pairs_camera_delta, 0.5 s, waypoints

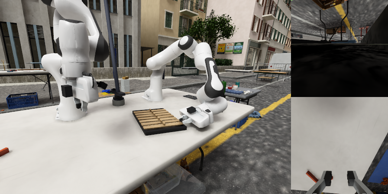R -234 34 512, -2 97 25, 74 18 -64, 30. L 207 131 781, -92 34 -20, 29 24 -93, 14. Camera 355, 2 -97 -25

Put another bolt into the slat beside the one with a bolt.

R: position x=+0 y=+0 z=+0 | L: position x=+11 y=-59 z=+26 rotation rx=+1.5 ry=-1.3 rz=-4.3 grip=+3
